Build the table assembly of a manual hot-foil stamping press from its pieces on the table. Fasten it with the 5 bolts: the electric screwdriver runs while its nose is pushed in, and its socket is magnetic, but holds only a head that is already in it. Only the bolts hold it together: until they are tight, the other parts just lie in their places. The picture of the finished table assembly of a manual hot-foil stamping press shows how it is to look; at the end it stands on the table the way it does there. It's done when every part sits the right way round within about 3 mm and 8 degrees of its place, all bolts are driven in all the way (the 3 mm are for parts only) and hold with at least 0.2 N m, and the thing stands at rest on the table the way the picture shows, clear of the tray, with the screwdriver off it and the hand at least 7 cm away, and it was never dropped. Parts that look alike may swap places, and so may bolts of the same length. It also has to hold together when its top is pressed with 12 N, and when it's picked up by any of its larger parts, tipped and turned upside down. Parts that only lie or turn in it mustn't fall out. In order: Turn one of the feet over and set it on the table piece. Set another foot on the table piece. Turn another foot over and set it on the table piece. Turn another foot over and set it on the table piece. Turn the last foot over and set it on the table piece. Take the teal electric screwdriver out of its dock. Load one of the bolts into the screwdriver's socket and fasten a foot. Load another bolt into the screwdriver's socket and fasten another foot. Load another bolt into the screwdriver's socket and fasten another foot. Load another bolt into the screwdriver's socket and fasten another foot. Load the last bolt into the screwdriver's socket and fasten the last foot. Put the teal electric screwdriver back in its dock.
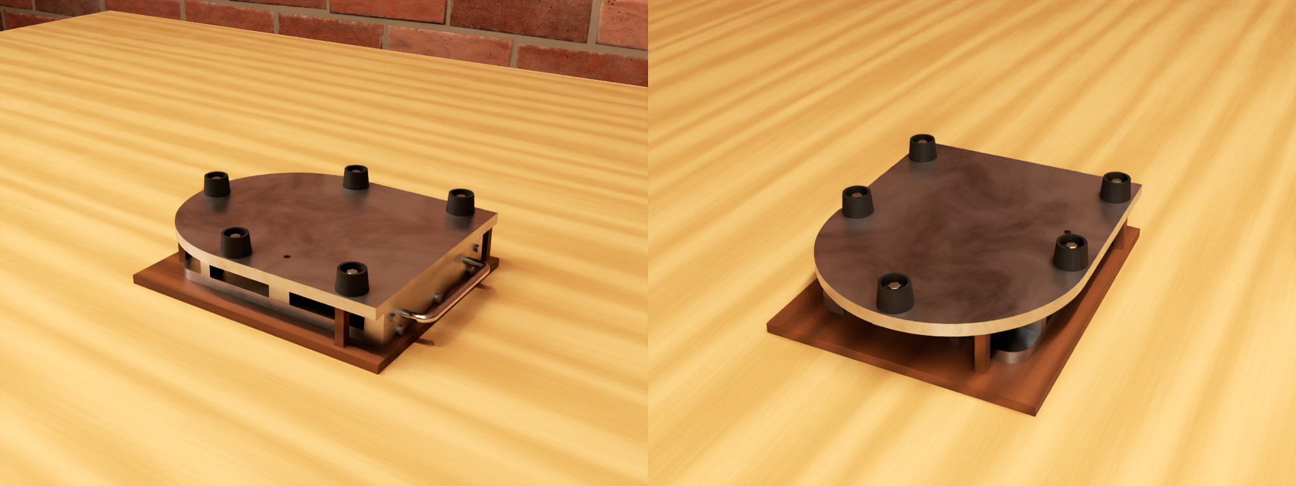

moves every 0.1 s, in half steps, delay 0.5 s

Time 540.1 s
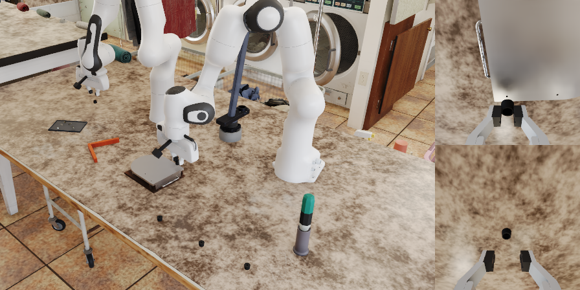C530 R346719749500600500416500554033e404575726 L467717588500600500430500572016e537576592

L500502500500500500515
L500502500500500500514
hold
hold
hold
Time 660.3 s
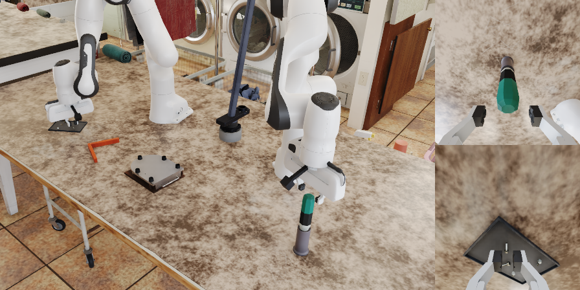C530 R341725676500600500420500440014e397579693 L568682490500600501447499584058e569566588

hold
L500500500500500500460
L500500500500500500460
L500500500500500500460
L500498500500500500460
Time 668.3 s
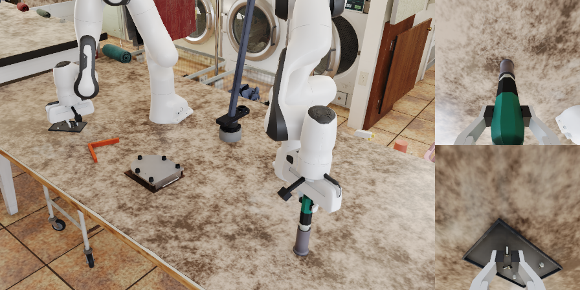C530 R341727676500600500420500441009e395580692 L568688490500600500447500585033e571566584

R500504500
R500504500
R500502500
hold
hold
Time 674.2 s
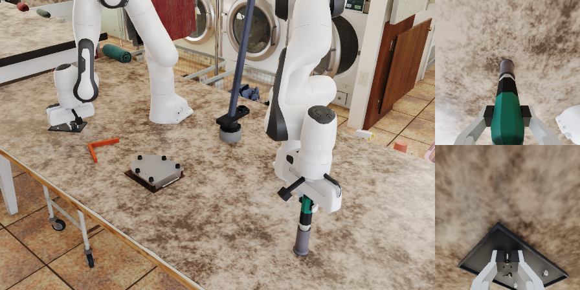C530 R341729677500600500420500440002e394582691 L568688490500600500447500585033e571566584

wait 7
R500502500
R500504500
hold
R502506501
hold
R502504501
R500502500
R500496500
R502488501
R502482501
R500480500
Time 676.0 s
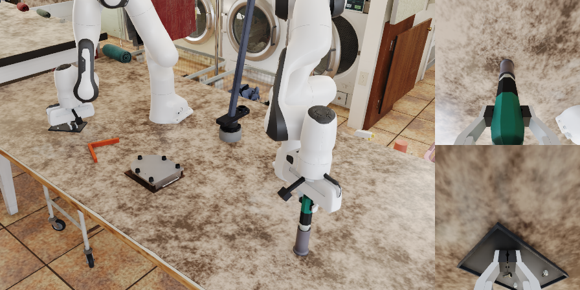C530 R341729677500600500420500440002e393582691 L568688490500600500447500585033e571566584

R499484502
R501488503
hold
hold
R500500500
hold
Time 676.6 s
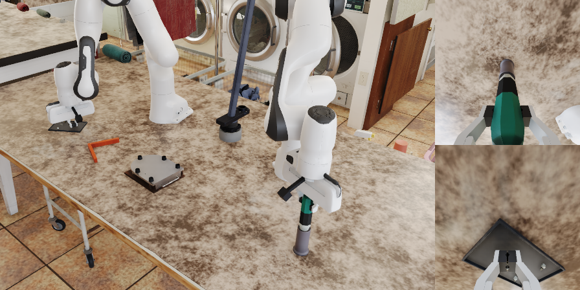C530 R341726677500600500420500440002e397579692 L568688490500600500447500585033e571566584

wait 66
R502496496 L502492501
R506488492 L502480501
R516482481498508499500 L502456501e476498537
R526480468495516493500 L500430500
R531484459492524489500 L496410498
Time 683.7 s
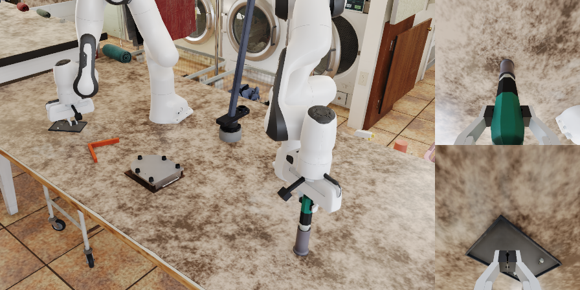C530 R341724677500600500420500440002e398579693 L568688490500600500447500585033e571566584

R526488464493530488500 L495400497
R525492470493532486500 L490406497
R522492473492532485500 L482420500
R522492473493532483500 L459446502
R521492475495532482500 L432468503e485504517
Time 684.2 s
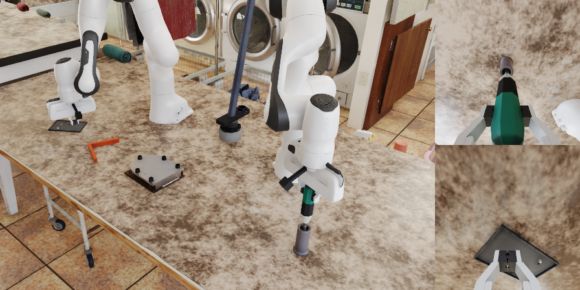C530 R345721672503600497415501447002e402576693 L568678491499600500447500585033e567566591

R521490475495532482500 L414486503
R523492475495530482500 L405490503
R522494477495530482500 L400492505
R521494479496532480500 L395492507
R519492478498532481500 L394494509e491502491
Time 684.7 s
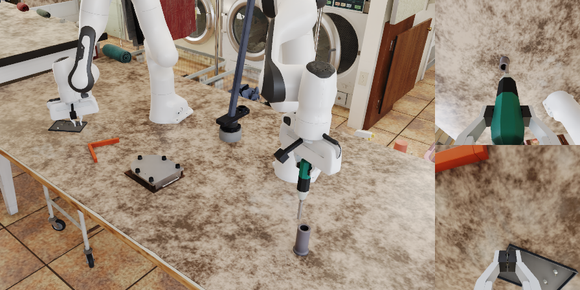C530 R352718663515598487403512478002e405574694 L559658491500600500447500585033e561567605

R518492477499530479500 L398494513
R519492478499528479500 L400494519
R519492478499528479500 L399490520
R519492478500528478500 L397490520
R519492478502528477500 L395490521
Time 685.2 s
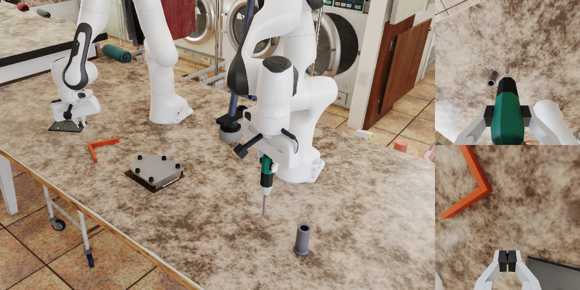C530 R357717658526594479404527504002e406574694 L535656493500600500447500585033e561567604

R520492476502528477500 L396492523e497500470
R520490476502528477500 L398488524
R519492478502528477500 L401488526
R519490478502526477500 L402488529
R519492478503526475500 L401492535
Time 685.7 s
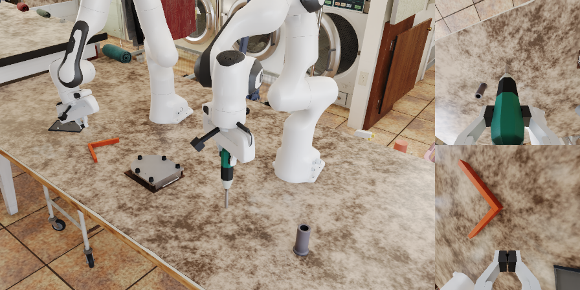C530 R363714651537588470417546532002e407574694 L505655498500600500447500585033e559567599

R518492477504526473500 L400494537
R519494478506524474500 L400492543
R519492478506524474500 L404488547e508522409
R521492479506524474500 L407488551
R518490480507522472500 L411490551
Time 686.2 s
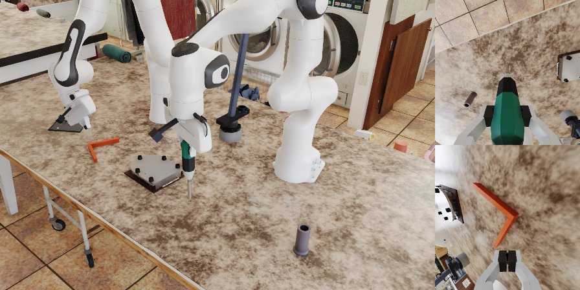C530 R368712645547579461440561552002e406574693 L478652506500600500447500585033e561567586

R518490480507522472500 L412492558
R518492477507522472500 L413490565
R520494476509520471500 L418490574
R521492475509520471500 L426494580
R522492477509520471500 L435492589e461518494
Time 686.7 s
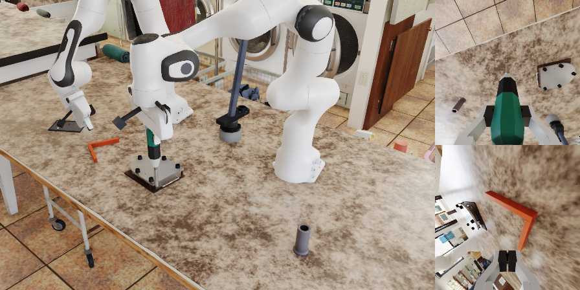C530 R374710639556569454470568567002e404575692 L453650519500600500447500585033e561573565

R521492479509518471500 L443486595
R520492481510516469500 L448486599
R519490478510516469500 L451490603
R522490477510516469500 L455496603
R522490477510516469500 L456494601
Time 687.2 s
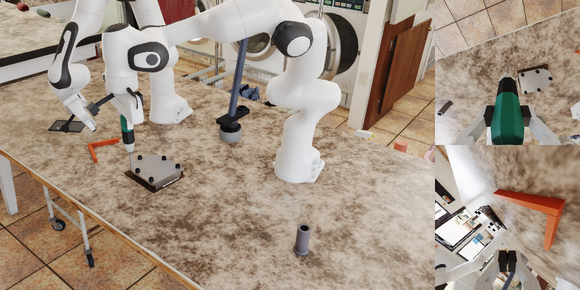C530 R379708633562559448500566575002e403576691 L434649537500600500447500585033e551578560

R519490478511514468500 L457494599
R519490478511512468500 L456494596e454524513
R519490478513512468500 L457492599
R518490477513512468500 L460492596
R518492477513510468500 L460490598
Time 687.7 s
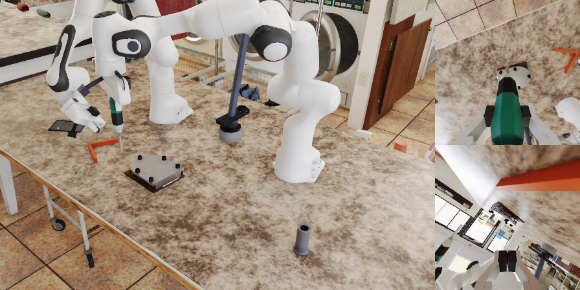C530 R385705627569544443532552579002e400578689 L419646566500600500447500585033e539582564

R519494478514510467500 L458490597
R523492475514508467500 L460498592
R524492474511508468500 L467512577
R531490468511506472500 L480522550
R537494464509506476500 L490524526
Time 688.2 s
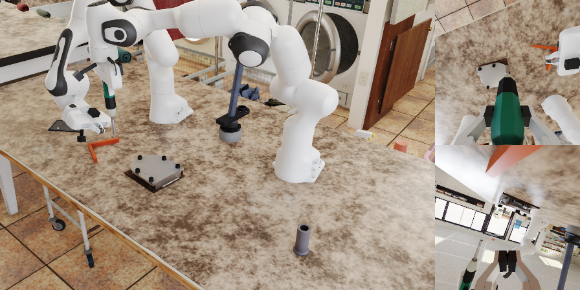C530 R390703621573530439554529579002e397581687 L408645592500600500447500585033e526589570

R537496464506502483500 L497516507
R528502474
R517502484
L500496500
hold
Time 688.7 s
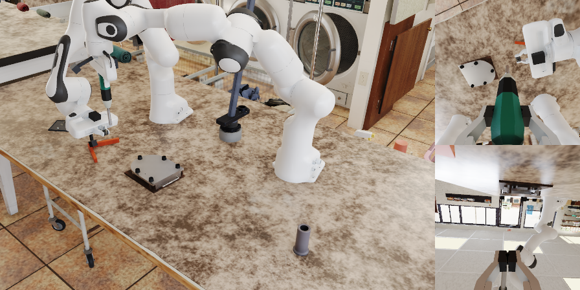C530 R396701614576518437563505578002e395584684 L401648609500600500447500585033e517595578

hold
hold
hold
hold
hold
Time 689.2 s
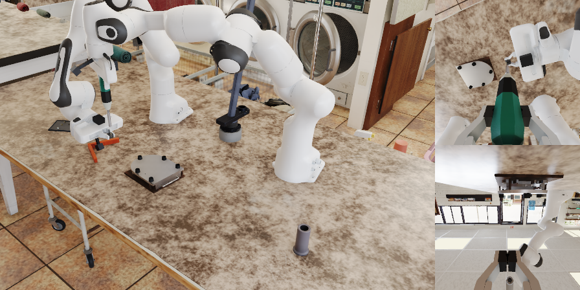C530 R402701609576515437564500577002e395585681 L401649610500600500447500585033e517596578

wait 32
L500498500
L499504497
L500512496
L501522494e497508488
L500524496
L500522496
R500498500 L501514498
L501508498
L501504498
hold
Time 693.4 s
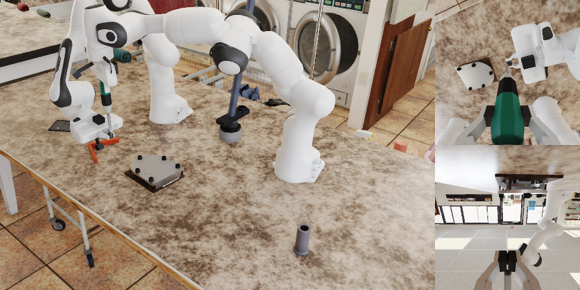C530 R402701609576515437564500577002e395585681 L401654608500600500447500585033e516597576

L502504501500504500500
L502504501500518500500
L502504501500532500500
L500504500501538498500
L500502500501538498500
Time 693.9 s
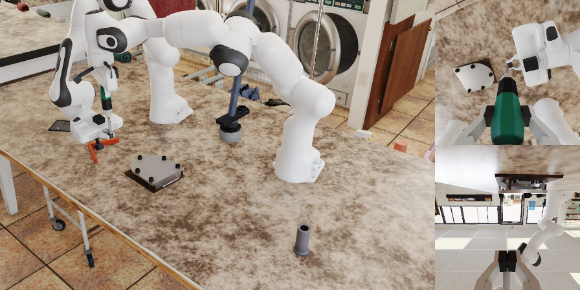C530 R402701609576515437564500577002e395585681 L401656608500600501447499585033e516597575

L501502503500538500500
L502502501500538500500
L502502501500538500500
L500502500501538498500
L500502500498538499500
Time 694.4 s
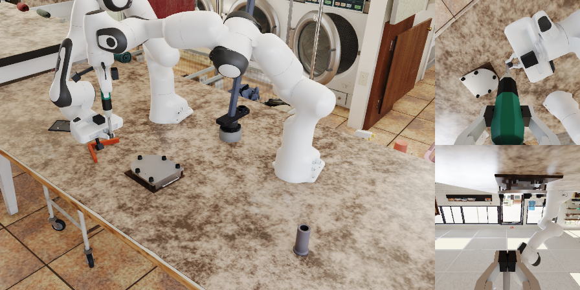C530 R402701609576515437564500577002e395585681 L401656608500600501472499596033e516598574

L500502500500538500500e495510491
L500500500500538500500
L501502498501538498500
L502502501500538500500
L502502501500538500500
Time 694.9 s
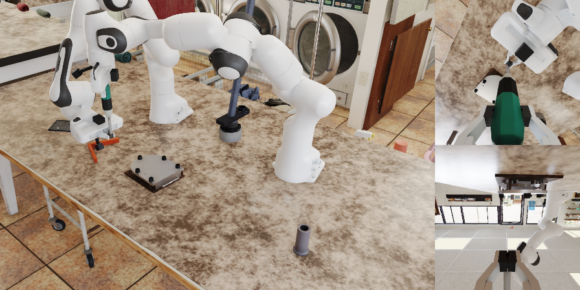C530 R402701609576515437564500577001e395585681 L401656608500600501505499600033e516598573

L502500501498538499500
L502502501499538497500
L500502500501538498500
L500502500500538500500
L502502501500536500500e496510489
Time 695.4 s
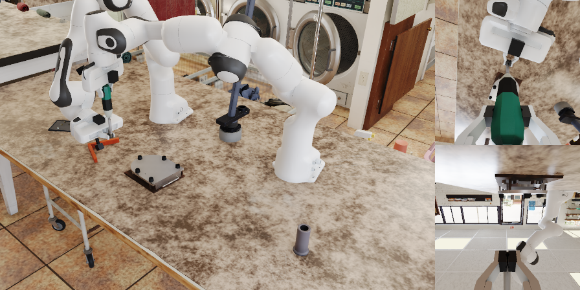C530 R402701609576515437564500577002e395585681 L401656609500600501544500590033e515600571

L502502501500530500500
L500504500501502498500
L499504502501478498500
L499504502500480500500
L500502500500492500500
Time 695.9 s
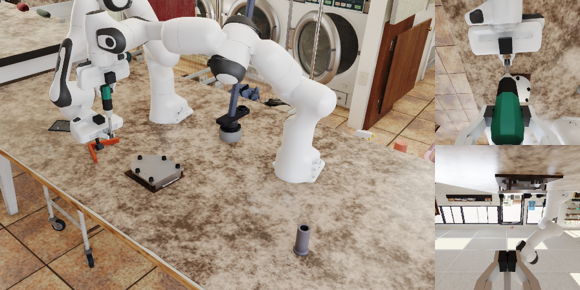C530 R402701609576515437564500577002e395585681 L402656609500600500573500568033e515601570

hold
hold
hold
hold
hold
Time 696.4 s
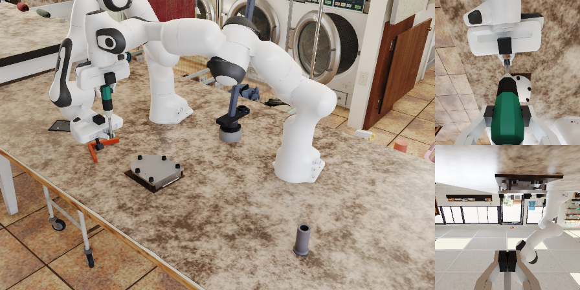C530 R402701609576515437564500577002e395585681 L402657609500600500569500572033e515601570

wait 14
L500500500
L502496501
L499496502
hold
L497500501
L499502502502498501500
L499504502502484501500
L498504499500470500500
L499504497500464500500
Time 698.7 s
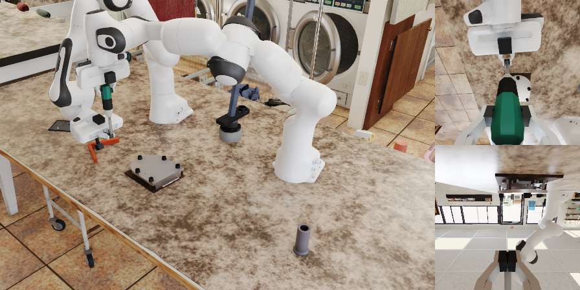C530 R402701609576515437564500577002e395585681 L401656609501600500569500572033e515601570

L499504497500462500500
L501502498500460500500
L500502500500462500500
L500498500500462500500
L499498502500462500500
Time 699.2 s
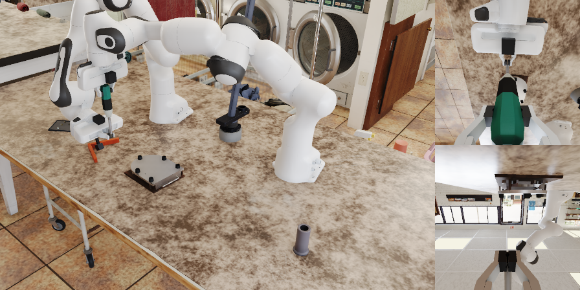C530 R402701609576515437564500577002e395585681 L401657609501600500555499584033e515601571

L499498502500462500500e499500502
L500498500500462500500
L501498498500462500500
L501498498500462500500
L500498500500462500500
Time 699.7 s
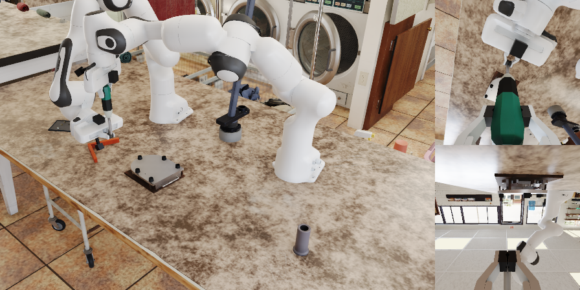C530 R402701609576515437564500577002e395585681 L401657609500600500520499598033e515599573

L500498500500462500500
L500498500500462500500
L500498500500464500500
L500498500500464500500
L500498500500462500500
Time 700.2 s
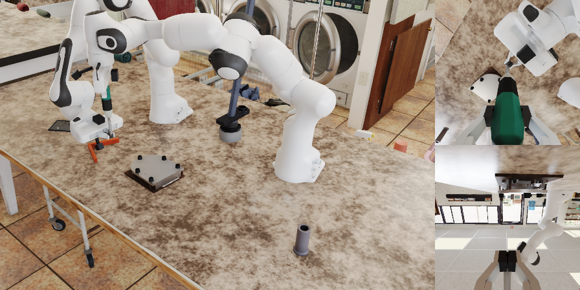C530 R402701609576515437564500577002e395585681 L401657609500600500488500599033e516598573

L501498498500462500500
L501498498500466500500e500500500
L501498498498492499500
L500500500500520500500
L498500499500522500500
